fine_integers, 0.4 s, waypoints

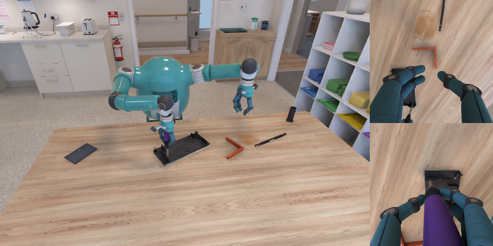R 568 -8 900, -9 2 -100, -87 -50 7, 24, tips 0 -18 143, 12 24 146, -12 21 146. L 520 379 1023, 0 0 -100, 91 41 0, 24, tips 0 21 145, 12 -20 147, -12 -20 147. Base. Camera 1442 -44 1586, -83 12 -55, 14 99 0
56771,-798,90007,26901,-15608,-1275,2370,0,-1831,14275,1152,2395,14568,-1151,2103,14553,52023,37901,102323,17131,26331,39,2375,0,2095,14528,1152,-1997,14653,-1152,-1984,14667,0,0,0

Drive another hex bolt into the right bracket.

57292,-1289,90183,27005,-15649,-1820,856,0,-139,13582,1151,555,14041,-1151,604,14009,52161,37894,102246,17137,26339,31,2403,0,2161,14537,1152,-2005,14648,-1151,-2062,14676,0,-9,0
